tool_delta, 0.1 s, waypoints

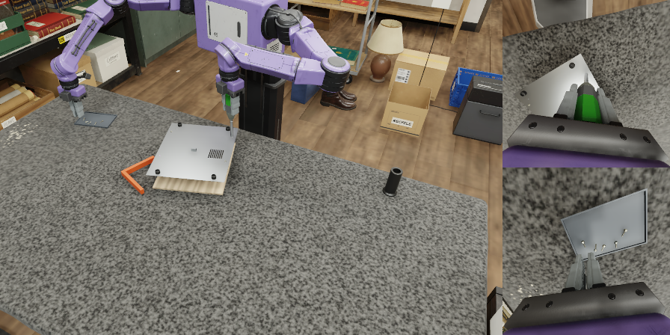R -701 872 1351, -1 100 -4, 96 0 -29, 10. L -62 727 1168, 1 100 1, 69 0 -73, 33. Base. Camera 919, 1 65 76, 100 -1 0

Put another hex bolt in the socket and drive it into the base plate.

R500500500500500500501 L500499502500500500490 B500500499
